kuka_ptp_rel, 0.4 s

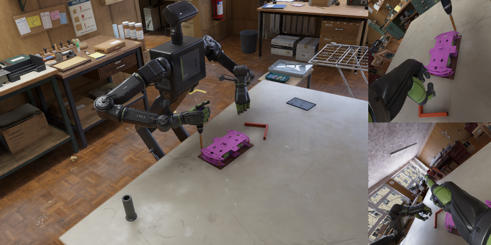R joints -41 73 18 125 7 29 144, 358 -210 1026, 0 100 4, 100 0 6, 0, tips 66 95 80, 22 46 77, 5 43 76, -11 41 74, -29 43 75. L joints 42 24 -48 120 48 -86 12, 402 10 891, 0 0 -100, -58 82 0, 4, tips 17 -33 107, 18 -61 108, 6 -44 74, -10 -40 66, -22 -39 59. Torso joints 390. Base. Camera 1193 -1265 1759, -59 62 -52, 76 64 -9

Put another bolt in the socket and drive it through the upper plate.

R: PTP_REL {A1 0.53, A2 -0.23, A3 -1.11, A4 -0.33, A5 0.00, A6 0.30, A7 -0.65}
L: GRIP(4.6)
